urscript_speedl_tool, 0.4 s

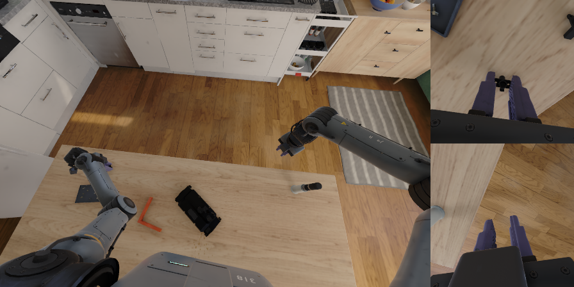R 336 688 238, 0 100 0, -50 0 87, 24. L -627 835 190, 0 100 0, -43 0 91, 23. Base. Head 10 68. Camera 864, 0 93 38, 100 0 0

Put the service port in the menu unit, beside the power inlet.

speedl(in_tool([0.000, 0.000, 0.000, 0.00, 0.00, 0.00]), a=5) # right
rq_move(190) # right
speedl(in_tool([0.001, 0.000, -0.085, 0.00, 0.00, 0.00]), a=5) # left
rq_move(255) # left
set_base([0.000, 0.000, 0.000])
set_head([0.00, 0.00])
